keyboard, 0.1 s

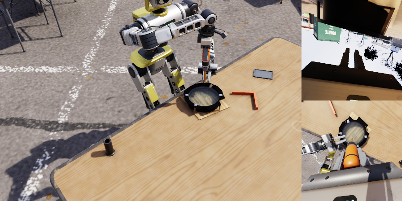R 216 869 1240, 0 100 0, -25 0 -97, 36. L 234 1077 1289, -21 10 -97, 98 1 -21, 15. Base. Camera 1188, -5 68 73, 100 8 0

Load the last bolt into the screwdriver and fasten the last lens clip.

R> a10 f5 s16 e2 x10 L> d5 r9 w14
